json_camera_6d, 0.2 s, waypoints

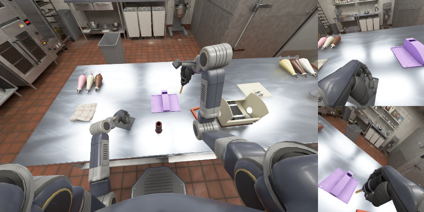R 133 -137 546, -2 50 87, -10 -86 49, 28, tips 15 27 124, 23 70 125, 7 70 124, -10 43 56, -22 42 51. L -196 86 714, 47 38 80, 32 77 -56, 0, tips 18 -38 106, 20 -51 108, 7 -44 64, -10 -42 57, -22 -41 52. Base. Camera 672, 0 -59 -80
{"right": {"position": [0.133, -0.137, 0.546], "rotation": [-0.995, 0.081, -0.065, -0.103, -0.864, 0.493], "gripper": 0.028, "thumb": [0.015, 0.027, 0.124], "index": [0.023, 0.070, 0.125], "middle": [0.007, 0.070, 0.124], "ring": [-0.010, 0.043, 0.056], "little": [-0.022, 0.042, 0.051]}, "left": {"position": [-0.196, 0.086, 0.714], "rotation": [0.823, -0.516, -0.238, 0.319, 0.766, -0.557], "gripper": 0.000, "thumb": [0.018, -0.038, 0.106], "index": [0.020, -0.051, 0.108], "middle": [0.007, -0.044, 0.064], "ring": [-0.010, -0.042, 0.057], "little": [-0.022, -0.041, 0.052]}, "base": [0.000, 0.000, 0.000]}

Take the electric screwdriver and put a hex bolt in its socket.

{"right": {"position": [0.045, -0.144, 0.554], "rotation": [-0.986, 0.131, -0.105, -0.167, -0.837, 0.521], "gripper": 0.012, "thumb": [0.019, 0.056, 0.113], "index": [0.022, 0.054, 0.120], "middle": [0.006, 0.058, 0.120], "ring": [-0.010, 0.043, 0.056], "little": [-0.021, 0.042, 0.051]}, "left": {"position": [-0.151, 0.015, 0.697], "rotation": [0.418, -0.631, -0.654, 0.291, 0.775, -0.562], "gripper": 0.000, "thumb": [0.018, -0.042, 0.105], "index": [0.020, -0.047, 0.106], "middle": [0.007, -0.044, 0.064], "ring": [-0.010, -0.042, 0.058], "little": [-0.021, -0.041, 0.053]}, "base": [0.000, 0.000, 0.000]}
